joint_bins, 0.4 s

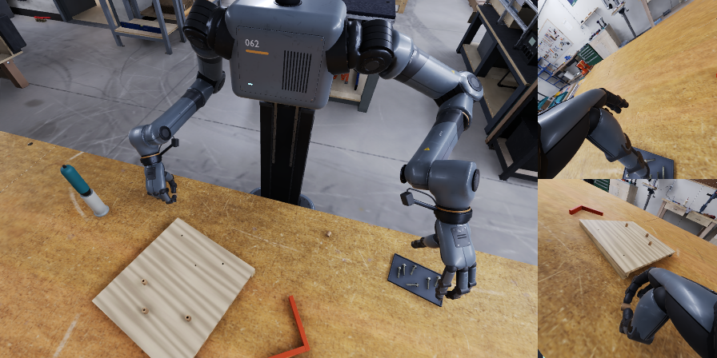R joints -35 18 7 127 45 -66 -15, 326 -306 793, -13 27 -95, 97 21 -8, 1, tips 17 33 107, 25 56 109, 6 45 63, -14 43 56. L joints -24 66 5 127 31 -65 58, 456 446 951, 0 0 -100, -90 -43 0, 96, tips 17 13 122, 29 -106 123, 6 -107 125, -18 -107 121. Torso joints 708. Base. Camera 780 136 1542, -63 -15 -76, -25 97 2

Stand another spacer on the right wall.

145 142 107 131 105 132 109 0 129 127 128 128 128 128 128 128 128 128 128 128 128 128 128 128 128 128 128 255 128 128 128 128 128 128 128 128 128 128 128 128 128 128 128 128
